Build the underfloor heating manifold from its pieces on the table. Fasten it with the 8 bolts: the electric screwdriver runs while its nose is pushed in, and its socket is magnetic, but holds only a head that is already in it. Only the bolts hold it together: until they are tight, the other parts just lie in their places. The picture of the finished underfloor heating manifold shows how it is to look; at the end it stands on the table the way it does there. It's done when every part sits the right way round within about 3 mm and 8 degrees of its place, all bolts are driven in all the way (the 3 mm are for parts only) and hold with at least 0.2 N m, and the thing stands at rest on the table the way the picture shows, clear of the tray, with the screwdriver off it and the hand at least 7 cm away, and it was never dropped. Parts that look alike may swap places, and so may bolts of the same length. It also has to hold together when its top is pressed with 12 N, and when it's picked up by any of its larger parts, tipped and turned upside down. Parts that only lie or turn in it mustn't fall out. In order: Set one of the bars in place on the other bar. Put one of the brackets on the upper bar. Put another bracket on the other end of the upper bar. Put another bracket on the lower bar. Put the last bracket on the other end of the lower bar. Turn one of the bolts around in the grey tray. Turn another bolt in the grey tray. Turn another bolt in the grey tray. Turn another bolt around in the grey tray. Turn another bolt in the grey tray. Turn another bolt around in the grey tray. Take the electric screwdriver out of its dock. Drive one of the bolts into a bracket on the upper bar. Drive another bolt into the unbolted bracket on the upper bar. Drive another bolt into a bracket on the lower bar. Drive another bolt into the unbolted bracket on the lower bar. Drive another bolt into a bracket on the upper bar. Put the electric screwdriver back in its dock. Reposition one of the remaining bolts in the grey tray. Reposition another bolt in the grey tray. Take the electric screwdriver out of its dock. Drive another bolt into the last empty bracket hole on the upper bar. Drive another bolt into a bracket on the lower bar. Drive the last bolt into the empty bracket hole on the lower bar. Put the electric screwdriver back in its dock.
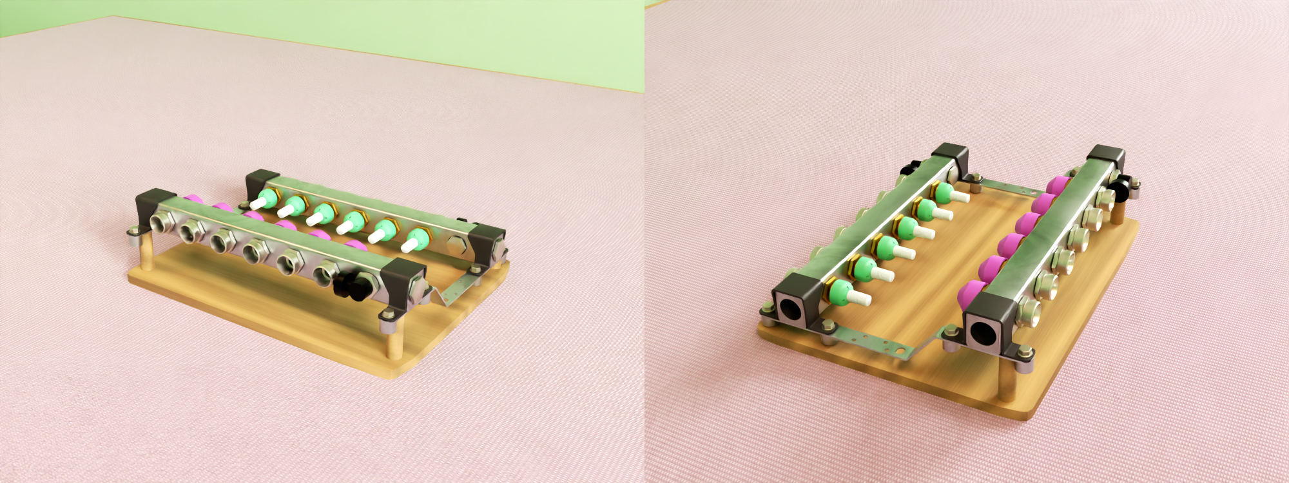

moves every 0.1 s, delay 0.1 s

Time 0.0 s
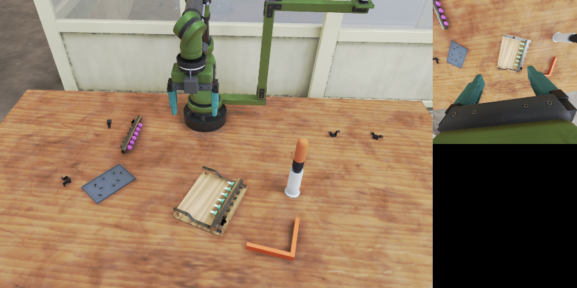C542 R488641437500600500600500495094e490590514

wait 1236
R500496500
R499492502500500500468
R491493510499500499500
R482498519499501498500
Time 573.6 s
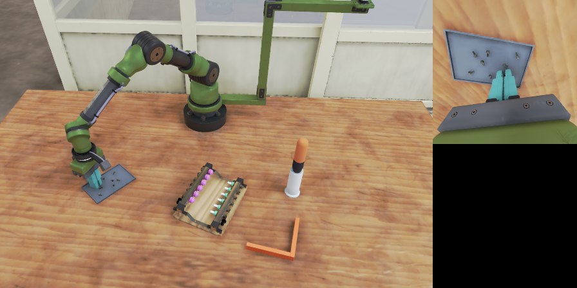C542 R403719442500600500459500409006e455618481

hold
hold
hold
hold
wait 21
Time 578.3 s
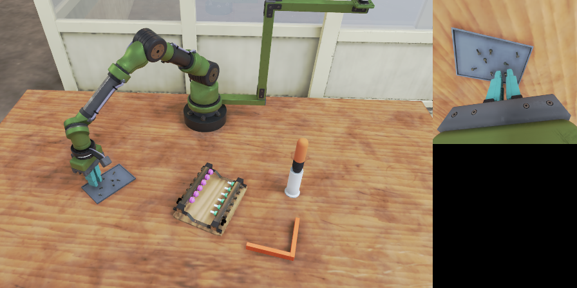C542 R404714442500600500471500404023e456615483

R509490497500464500500
R509495497500462500500
R509499496500464500500
R508503497500469500500
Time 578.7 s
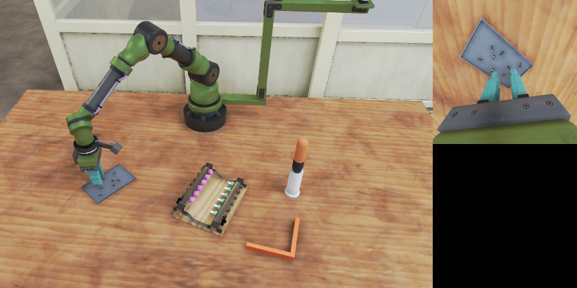C542 R409711440500600500529500404026e456612486

R507506498500475500500
R504507499500484500500
R502508500500493500500
R501506500
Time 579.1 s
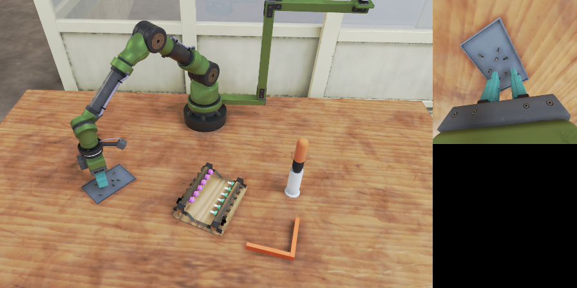C542 R410714440500600500547500412026e455612487

hold
R500500500500500500500
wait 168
R500501500500500500486
R499504500
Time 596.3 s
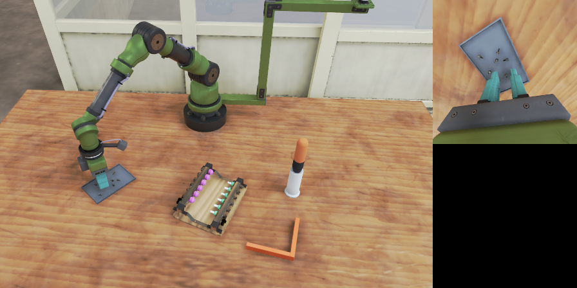C542 R410715440500600500547500412026e455613486

R499507500
R500508500
R501508500
R501507500
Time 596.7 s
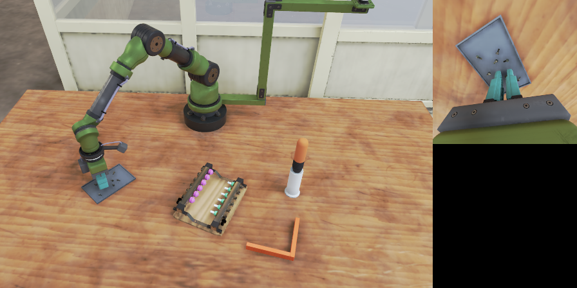C542 R410718440500600500547500412012e454614486

R500504499
R500502499
R501502500
R501502500
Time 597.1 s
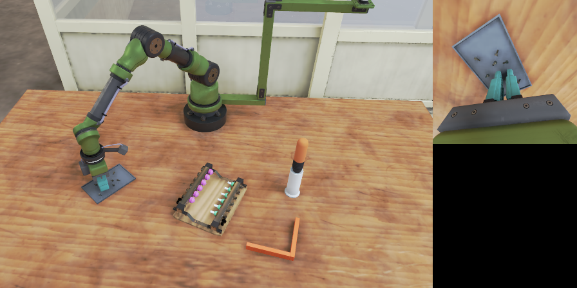C542 R410719440500600500547500412012e453615485

hold
R500501499
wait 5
R500501500500500500488
hold
hold
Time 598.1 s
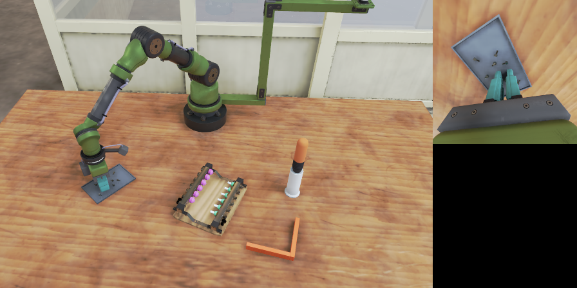C542 R411719440500600500547500412012e453615485

hold
hold
hold
hold
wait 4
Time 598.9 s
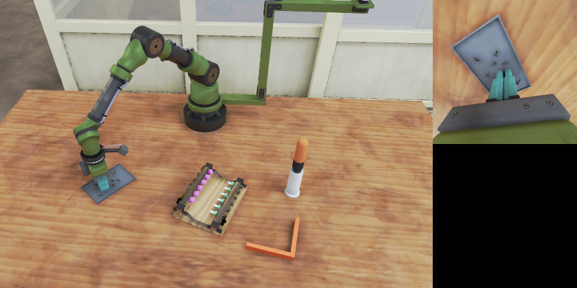C542 R411719440500600500547500412006e453615485

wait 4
R500499501
R500495501e498497504
R500489500500503500500
R500486500500513500500
R500486501500525500500
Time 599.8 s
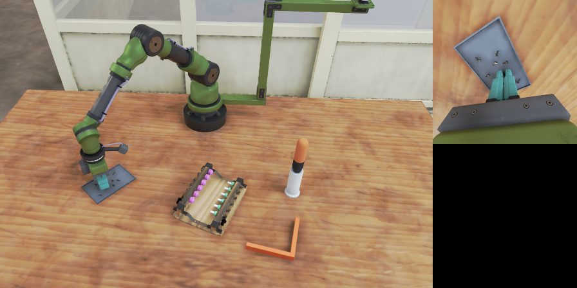C542 R411716440500600500544500410006e454613486

R501491501500535500500
R501497502500539500500
R502501502500539500500
R502505502500535500500
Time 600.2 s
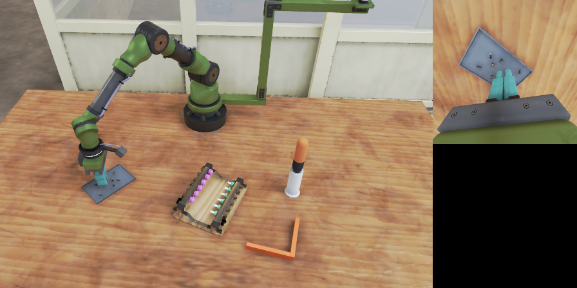C542 R411713441500600500487500401006e458612484

R501510502500527500500
R500512501500518500500
R500510500
R500507501500502500500
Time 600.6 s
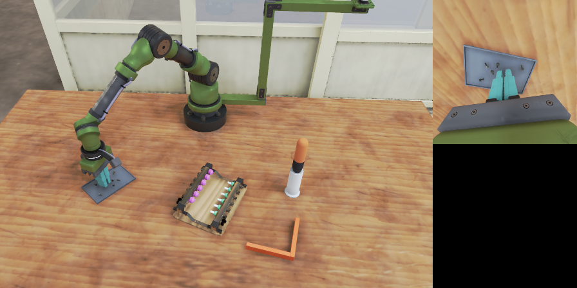C542 R411717441500600500460500409006e459614482

R500505501
hold
R500502501
R499501501500500500515
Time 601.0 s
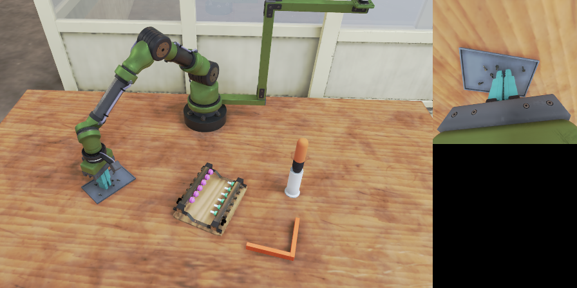C542 R411719441500600500459500409006e459615481

R500501500500500500506
hold
hold
hold
